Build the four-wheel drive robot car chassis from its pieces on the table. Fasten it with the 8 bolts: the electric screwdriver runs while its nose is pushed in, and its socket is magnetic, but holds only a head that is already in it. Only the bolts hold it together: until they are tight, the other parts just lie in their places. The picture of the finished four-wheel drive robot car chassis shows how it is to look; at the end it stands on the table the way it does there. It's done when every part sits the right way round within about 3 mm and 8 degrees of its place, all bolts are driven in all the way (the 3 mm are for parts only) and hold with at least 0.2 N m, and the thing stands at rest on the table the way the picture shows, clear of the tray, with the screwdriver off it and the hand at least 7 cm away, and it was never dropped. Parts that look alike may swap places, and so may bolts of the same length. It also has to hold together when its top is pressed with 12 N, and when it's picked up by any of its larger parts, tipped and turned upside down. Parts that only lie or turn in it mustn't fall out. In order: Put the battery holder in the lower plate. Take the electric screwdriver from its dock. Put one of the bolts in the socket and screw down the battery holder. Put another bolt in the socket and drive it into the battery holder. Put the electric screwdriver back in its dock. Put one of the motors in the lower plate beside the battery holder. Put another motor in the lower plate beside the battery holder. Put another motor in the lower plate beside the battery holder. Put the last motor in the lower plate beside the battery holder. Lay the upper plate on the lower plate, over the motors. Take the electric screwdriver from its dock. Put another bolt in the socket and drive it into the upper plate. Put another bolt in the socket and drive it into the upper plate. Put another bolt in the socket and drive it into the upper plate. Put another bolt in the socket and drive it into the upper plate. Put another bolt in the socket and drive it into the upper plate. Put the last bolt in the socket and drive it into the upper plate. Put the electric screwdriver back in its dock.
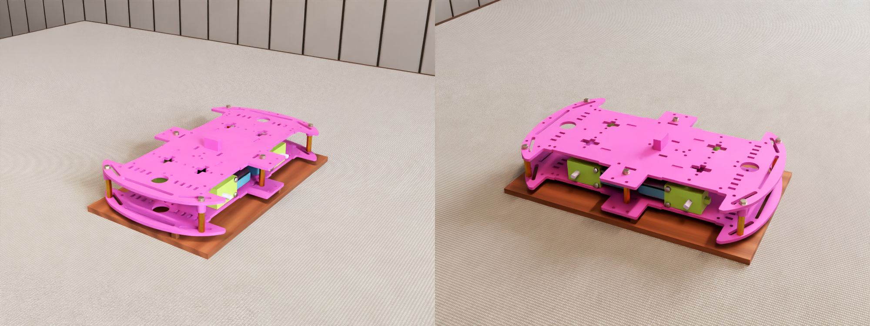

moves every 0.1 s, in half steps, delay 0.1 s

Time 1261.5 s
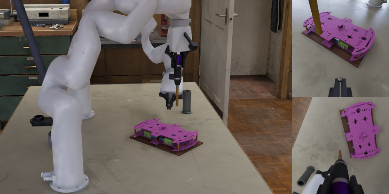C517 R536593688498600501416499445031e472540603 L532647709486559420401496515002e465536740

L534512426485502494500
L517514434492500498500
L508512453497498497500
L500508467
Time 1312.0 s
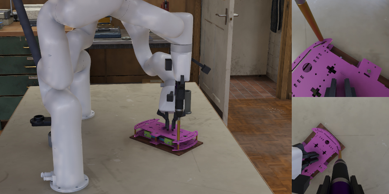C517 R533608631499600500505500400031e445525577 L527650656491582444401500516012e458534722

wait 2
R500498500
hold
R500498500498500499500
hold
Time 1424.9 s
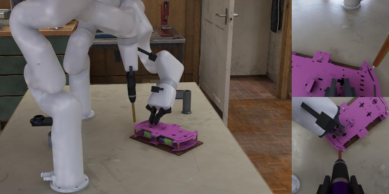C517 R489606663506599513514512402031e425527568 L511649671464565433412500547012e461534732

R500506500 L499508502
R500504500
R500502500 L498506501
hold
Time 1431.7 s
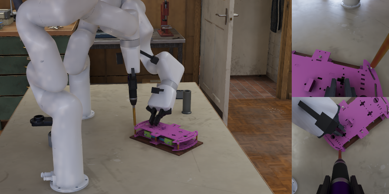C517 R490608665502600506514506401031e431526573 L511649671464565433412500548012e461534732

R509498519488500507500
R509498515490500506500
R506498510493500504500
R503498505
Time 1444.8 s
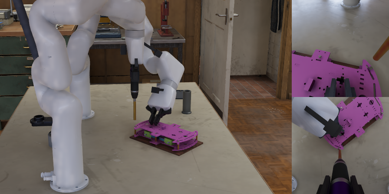C517 R492597668499600499514499401031e437525578 L511647671464565433412500547012e460533732

R499488502 L498488499
hold
R500498500 L500500500
hold
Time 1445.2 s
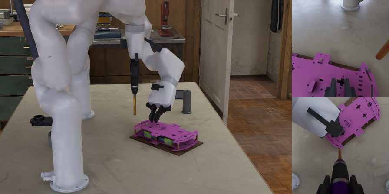C517 R492596668499600499514499401031e437525578 L511646671464565433412500547012e458533732

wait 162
L501498502
L504490507
L511478520502500501503
L518466542505498503503
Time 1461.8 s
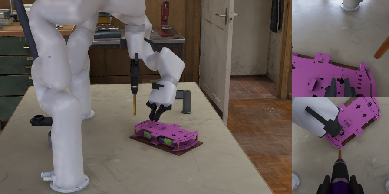C517 R492596668499600499514499401031e437525578 L513643674463565434412499547012e457532733

L522462564511496505503
L526468581519496507503
L522478589526494511496
L523484595528492512500
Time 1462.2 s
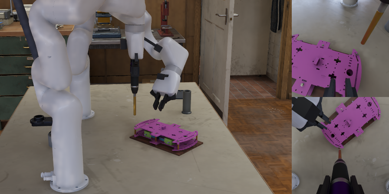C517 R492596668499600499514499401031e437525578 L517637690463572441410488543015e453530736

L523484595528492512500
L523484595529490510500
L524486597529490510500
L524486597529490508500
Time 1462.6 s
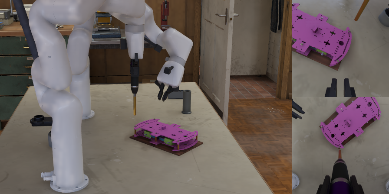C517 R492596668499600499514499401031e437525578 L522633711461580454409474532011e453530738

L523488595531488508500
L525492593530488506500
L526498598530488506500
L523500599530488504500
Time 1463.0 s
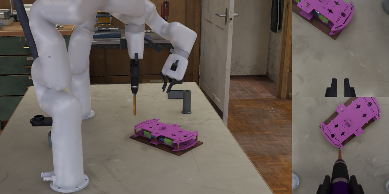C517 R492596668499600499514499401031e437525578 L527632732461587469408464516011e456531740

L522500597530488504500
L523502599531486502500
L523502599529486501500
L525504595529488499500
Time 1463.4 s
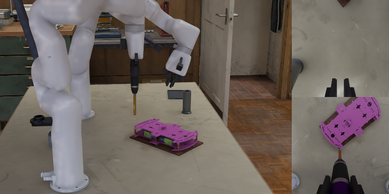C517 R492596668499600499514499401031e437525578 L532632754462591484408461498011e460533742

L523506599531488500500
L524506597529486499500
L524508597530486497500
L524512597530486497500e529518501
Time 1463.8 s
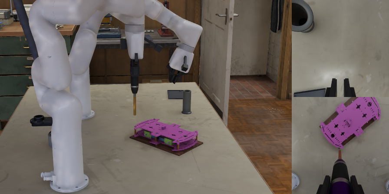C517 R492596668499600499514499401031e437525578 L537633776463593501409464479011e465537744

L523514593528488495500
L521518592526488495500
L521522594527486493500
L521524592529486493500
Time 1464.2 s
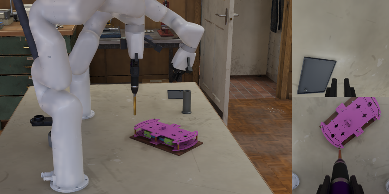C517 R492596668499600499514499401031e437525578 L542638799466592518411475461011e472542746

L523522593529488491500
L526522592527488491500
L522524589526488488500
L521528584526488488500
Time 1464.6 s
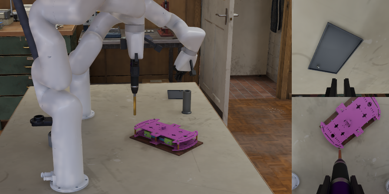C517 R492596668499600499514499401031e437525578 L547642817469590531414488450011e479548749

L518534579523490490500
L514546557517494492500
L508550533510498494500
L506540510
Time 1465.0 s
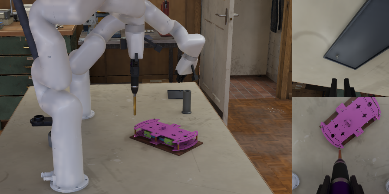C517 R492596668499600499514499401031e437525578 L550651830471587541417499444011e485556752

L501524502
L500510500501500498500
hold
hold
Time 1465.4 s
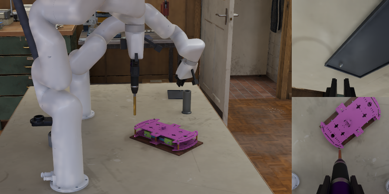C517 R492596668499600499514499401031e437525578 L550654831472587541417500444011e485557753

hold
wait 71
L502504499
L502512499
L501522498
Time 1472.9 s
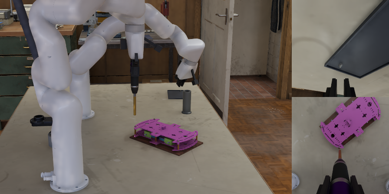C517 R492596668499600499514499401031e437525578 L550655831472587541417500444011e486558753

L500526500
L500524500
L500516500
L500512500
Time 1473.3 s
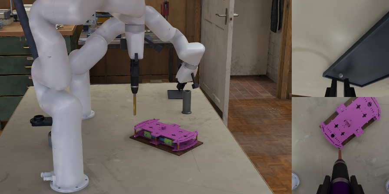C517 R492596668499600499514499401031e437525578 L550660831472587541417500444011e487560753

L498508499
L498506499
L498504499500500500496
L499498498
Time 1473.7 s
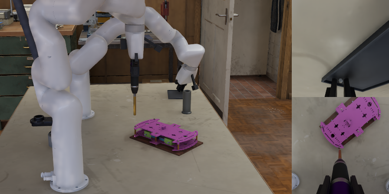C517 R492596668499600499514499401031e437525578 L550661831472587542417500444011e487560753

L499498498500500500496
L500504500
hold
hold
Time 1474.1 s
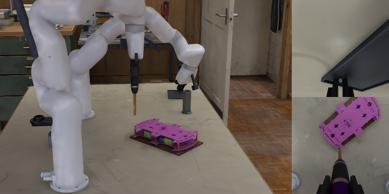C517 R492596668499600499514499401031e437525578 L550661830473587542417500444006e487560753

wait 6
L498502499
L501502496
L502502492
L503502490
L501502490500500500503
hold
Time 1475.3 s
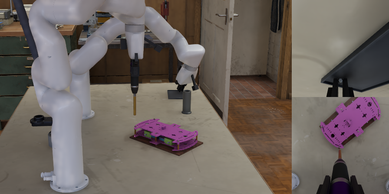C517 R492596668499600499514499401031e437525578 L550661829472587542417500444006e487560752

L501502496
hold
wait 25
L501500498
L501490498
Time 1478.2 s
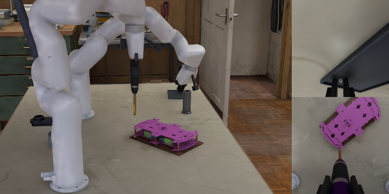C517 R492596668499600499514499401031e437525578 L550661829472587542417500444009e487560752

L500480500496500499500
L497470510486500490500
L494470515479500486500
L494478513483500487500
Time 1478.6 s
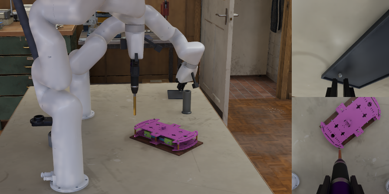C517 R492596668499600499514499401031e437525578 L550656830476590536417500444009e483555755

R500498500 L498490499488500491500
L497494503493500496500
L498496506
L502500499500500500500
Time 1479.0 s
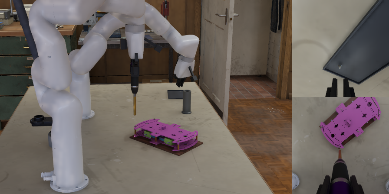C517 R492596668499600499514499401031e437525578 L549654831481594528417500444009e481553758

hold
hold
L498500501
hold
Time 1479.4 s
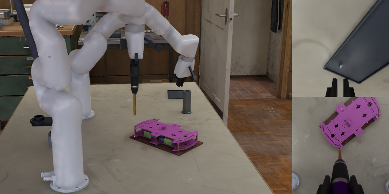C517 R492596668499600499514499401031e437525578 L549654830481594529417500444009e481553757

hold
hold
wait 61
L500506500
L499514502500502500500
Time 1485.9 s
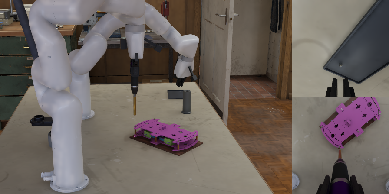C517 R492596668499600499514499401031e437525578 L549655830481594529417500444009e481553757

L499524502e509510498
L499528502500504500500
L501524498
L500516500
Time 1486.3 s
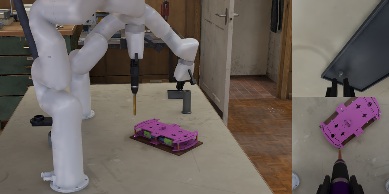C517 R492596668499600499514499401031e437525578 L549660831482594529416500446009e483556757

L498512499
L496512499
L500506500
hold
L500506500500500500495
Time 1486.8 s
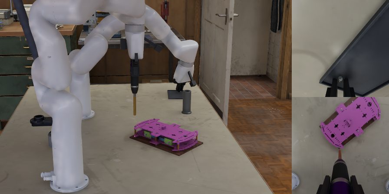C517 R492596668499600499514499401031e437525578 L549661831482594529416500446009e483556758

L498506499500500500495
L498506499500500500495
hold
hold
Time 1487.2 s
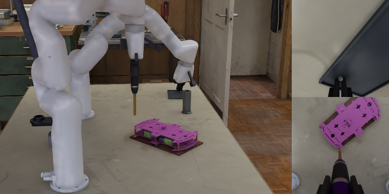C517 R492596668499600499514499401031e437525578 L549661831482594529416500446002e483556758

hold
hold
hold
hold
